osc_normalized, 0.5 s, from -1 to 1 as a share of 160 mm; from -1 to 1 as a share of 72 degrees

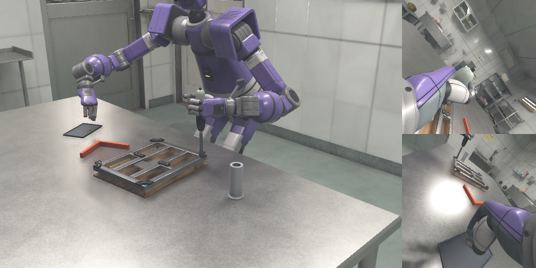R 489 -236 44, 7 2 -100, 40 91 5, 0, tips 17 40 106, 19 53 108, 6 44 71, -10 41 63. L 448 275 226, 33 -94 3, -94 -33 -5, 0, tips 35 -65 102, 20 -39 66, 5 -38 66, -9 -35 60. Base. Camera 1412 1287 636, -67 -65 -35, -69 72 -1

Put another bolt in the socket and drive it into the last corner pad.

[0.088, 0.654, 0.199, -0.081, -0.274, 0.244, 1.00, 0.000, 0.000, 0.000, 0.000, 0.000, 0.000, 0.000, 0.000, 0.000, 0.000, 0.000, 0.000, 0.001, -0.001, -0.010, 0.000, 0.000, 0.000, 1.00, 0.000, 0.000, 0.000, 0.000, 0.000, 0.000, 0.008, 0.000, 0.000, 0.000, 0.000, 0.000, 0.000, 0.000, 0.000]
